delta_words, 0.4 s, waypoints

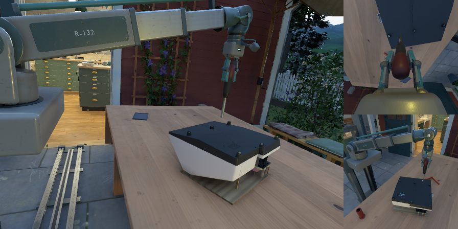R 237 52 826, -1 100 0, -82 -1 -58, 33. Base. Camera 1163, 3 26 96, 100 -10 0

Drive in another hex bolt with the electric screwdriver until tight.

R right 35 up 8 away 39 tipaway 0 close 18
